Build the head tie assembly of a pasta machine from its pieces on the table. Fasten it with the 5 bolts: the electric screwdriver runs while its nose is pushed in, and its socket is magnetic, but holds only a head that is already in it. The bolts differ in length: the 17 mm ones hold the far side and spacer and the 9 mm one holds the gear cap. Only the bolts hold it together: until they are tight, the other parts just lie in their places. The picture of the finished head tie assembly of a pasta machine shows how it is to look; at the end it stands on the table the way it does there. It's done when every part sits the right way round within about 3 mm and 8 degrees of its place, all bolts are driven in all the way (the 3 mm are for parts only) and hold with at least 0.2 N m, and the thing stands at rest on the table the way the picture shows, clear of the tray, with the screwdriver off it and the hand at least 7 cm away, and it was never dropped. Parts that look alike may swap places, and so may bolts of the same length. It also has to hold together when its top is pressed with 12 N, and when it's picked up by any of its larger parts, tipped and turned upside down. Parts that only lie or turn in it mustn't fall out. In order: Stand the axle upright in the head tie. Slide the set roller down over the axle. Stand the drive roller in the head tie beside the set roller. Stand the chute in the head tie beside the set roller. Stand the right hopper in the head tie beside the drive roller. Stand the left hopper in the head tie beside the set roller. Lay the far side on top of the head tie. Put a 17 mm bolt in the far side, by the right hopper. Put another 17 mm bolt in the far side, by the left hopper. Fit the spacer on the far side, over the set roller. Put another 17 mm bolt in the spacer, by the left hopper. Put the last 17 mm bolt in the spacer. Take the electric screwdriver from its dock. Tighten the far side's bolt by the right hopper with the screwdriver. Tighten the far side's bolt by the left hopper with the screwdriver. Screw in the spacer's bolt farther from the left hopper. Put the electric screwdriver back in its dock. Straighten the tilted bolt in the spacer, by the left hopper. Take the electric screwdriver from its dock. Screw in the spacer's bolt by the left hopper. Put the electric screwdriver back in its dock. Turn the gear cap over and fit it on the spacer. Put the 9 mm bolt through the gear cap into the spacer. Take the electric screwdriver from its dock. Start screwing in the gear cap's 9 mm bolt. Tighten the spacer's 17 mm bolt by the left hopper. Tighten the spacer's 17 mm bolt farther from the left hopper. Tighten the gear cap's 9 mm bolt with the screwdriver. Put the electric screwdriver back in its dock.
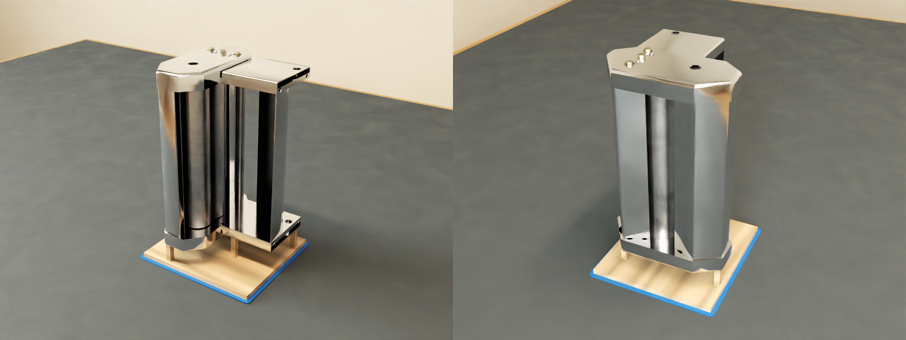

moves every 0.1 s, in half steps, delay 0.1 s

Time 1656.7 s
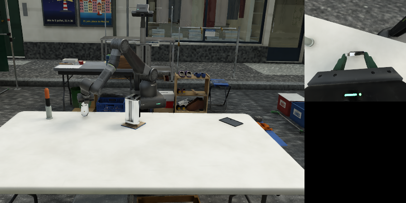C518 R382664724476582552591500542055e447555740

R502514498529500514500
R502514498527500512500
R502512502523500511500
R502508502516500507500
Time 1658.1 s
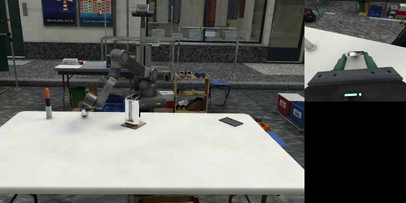C518 R383669722466558574591500542055e447572728

R509514487488500495500
R509516485477500489500
R509516487471500486500
R507516490469500486500
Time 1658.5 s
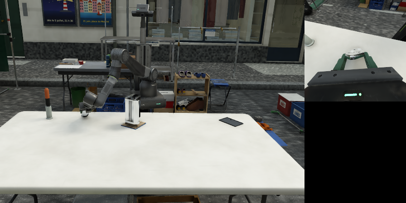C518 R385672719469568567591500542055e447570729

R507516490467500486500
R505514492467500484500
R506514494467500484500
R506516494467500484500
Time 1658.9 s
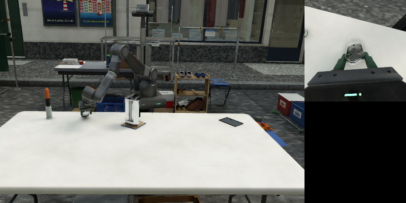C518 R386675716477584549591500542055e447563734

R506516494467500484500
R505514492467500484500
R505514492467500484500
R504516494467500484500
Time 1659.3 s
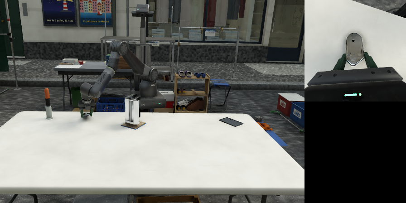C518 R387679714488596527591500542055e445558739

R504516494469500486500
R504518494471502488500
R504520496477502491500
R504520498486500493500
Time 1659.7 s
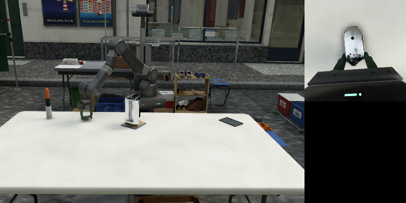C518 R387684712498600504591500542055e440556745

R504514498492500497500
R502506500496500498500
hold
hold
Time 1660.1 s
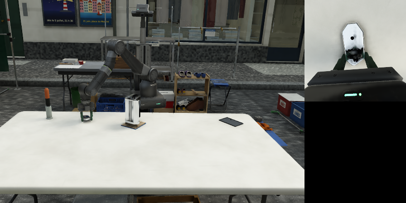C518 R388686712500600500591500542055e439557745

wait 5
R502498500500500500514
R502498500500500500513
hold
hold
hold
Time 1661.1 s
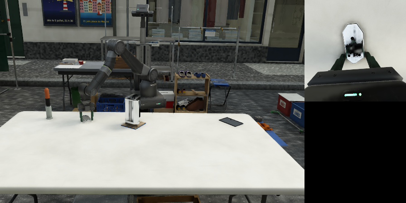C518 R388686711500600500591500542068e439557745

hold
R500492502
R500476502
R500458506
R497448518
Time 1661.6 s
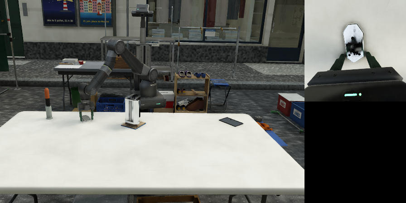C518 R388684711500600500591500542068e439556746

R488446531
R481456545
R479472551
R486496537
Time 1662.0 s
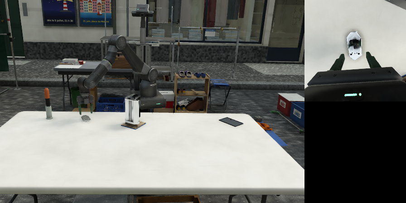C518 R385673717500600500591500542068e441549752

R493510520
R499510508
R500502504
hold
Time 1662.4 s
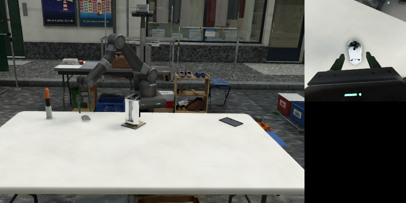C518 R383674723500600500591500542068e439548755

R500498502500498500500
hold
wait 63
R502500502
R500508506
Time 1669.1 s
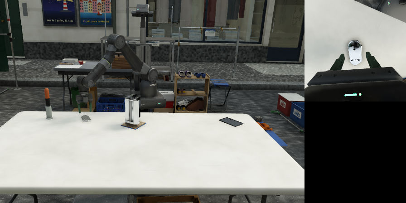C518 R383674723500600500590500543068e439548755

R497522512500502500500
R495534512
R497542510
R500540506
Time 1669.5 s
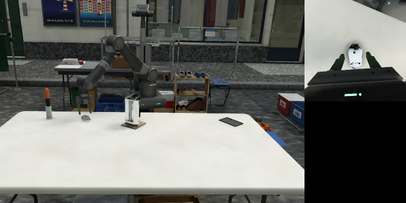C518 R382678725501600500591499542068e436551754

R500530502
R502516500
R502506502
R502500502
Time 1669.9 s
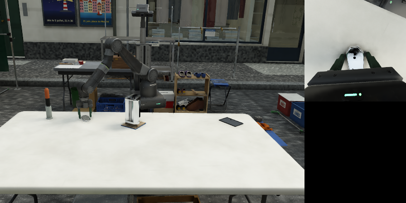C518 R382685725501600500591499542068e434555752

R500498500500500500460
R500498500500500500460
R502498502500500500460
R502498502
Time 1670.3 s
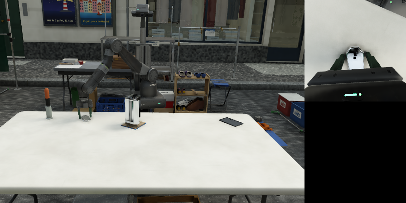C518 R382686725501600500591499542068e434555752

R502498502498500500460
R502498500500500500490
R500498502500500500490
R500498500500500500490
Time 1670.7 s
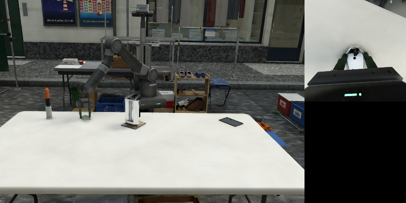C518 R382686725501600500591499542055e434555752

hold
hold
hold
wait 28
R502484502
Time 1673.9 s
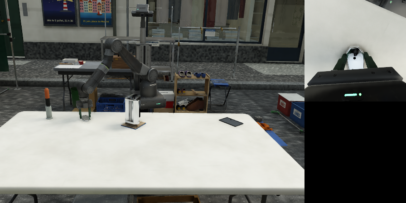C518 R382686725501600500591499542055e434555752

R502466502
R504458500500494500500
R504460500500484500500
R508462497500474500500
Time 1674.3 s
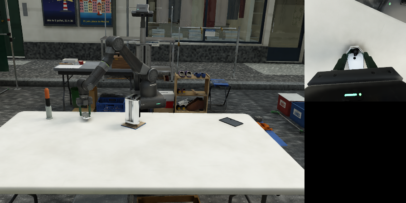C518 R382678725501600500588499547055e437550754

R516462495500468500500
R522460493500466500500
R524460492500464500500
R528460492498462500500
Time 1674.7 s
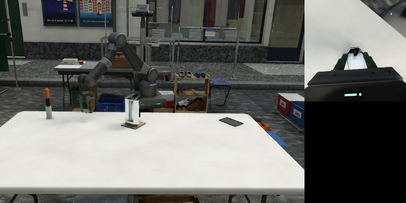C518 R386670723500600500574500568055e442545756

R532460492500462500500
R531460490500464500500
R531462490500464498500
R533462488500462498500
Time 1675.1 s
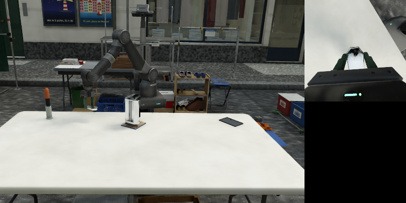C518 R392662721501600500552500586055e448539758

R535462488500462500500
R535464490500464500500
R537464490500464500500
R537464490500464500500
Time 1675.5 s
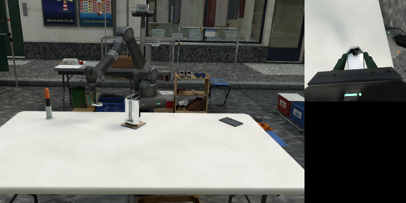C518 R399655719501600500529500596055e453535760

R537464488500462500500
R537466488500462500500
R539468487500464498500
R539468489500464498500
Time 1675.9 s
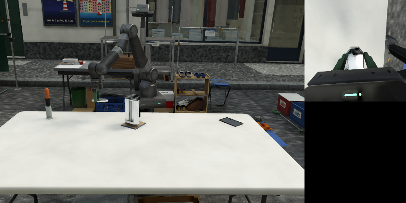C518 R407648716501600500501500600055e460530762

R539470487500462500500
R539470487500462500500
R541470487500464500500
R539472489498464500500
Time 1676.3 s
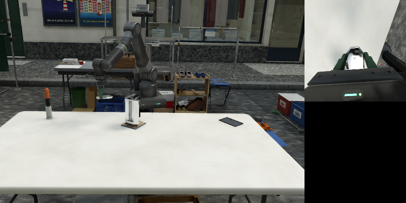C518 R415641713501600500473500596055e467527764

R541474489500462498500
R539474487500462498500
R539474485500464500500
R539474487500464500500
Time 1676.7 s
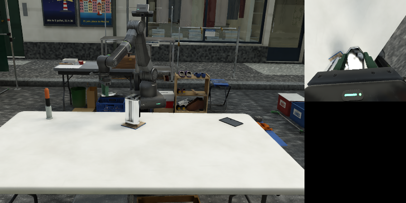C518 R424636710501600500447501585055e472524767

R541474487500464500500
R541478487500462500500
R539478487500462500500
R539478487500464498500
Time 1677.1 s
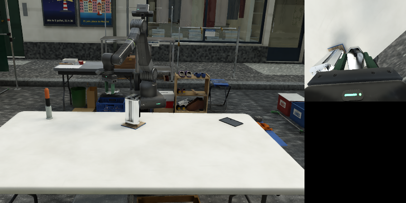C518 R432631707501600501425500566055e477522769

R539480487500464498500
R541482487500462500500
R541482487500462500500
R539482487498464500500
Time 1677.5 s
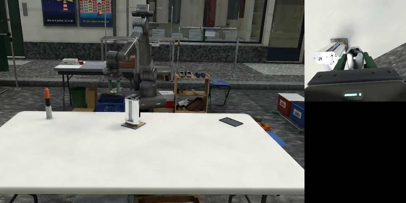C518 R441627703501600501410501543055e482521770

R539484487498464500500
R539486489500464500500
R539486487500462500500
R537488488500462498500
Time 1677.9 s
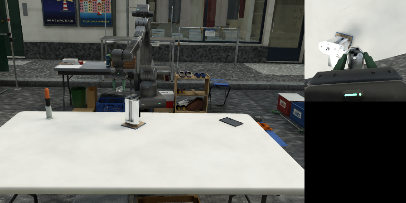C518 R450624700501600501401501512055e486520772

R537490490500464498500
R537492490500464500500
R537492488500462500500
R537492488500462500500
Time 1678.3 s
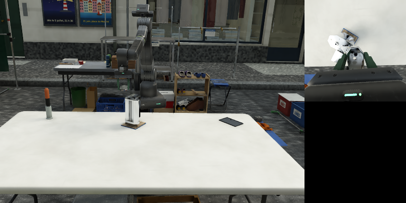C518 R457622697501600501401501488055e488519772

R535494490500464500500
R535496490500464500500
R533500490500464500500
R532502492500462500500
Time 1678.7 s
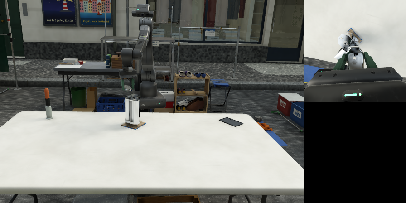C518 R465622694501600501409501458055e492519771

R532502492498462500500
R530504492498464500500
R528506492500464500500
R526510492500464500500
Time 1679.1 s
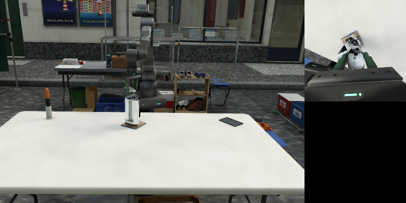C518 R471623692500600501423501437055e493520771

R520512495500464500500
R514516497500468500500
R510516499500472500500
R506520500500482500500
